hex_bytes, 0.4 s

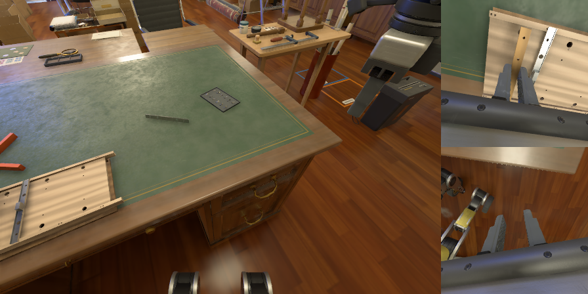R 254 203 272, 1 100 0, 71 -1 70, 30. L -517 381 162, 0 100 0, 89 0 45, 12. Base. Head 0 50. Camera 460, 0 77 64, 100 0 0

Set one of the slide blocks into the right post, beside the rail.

800800800800800800BA98027FE828800800800FFA800800800800800
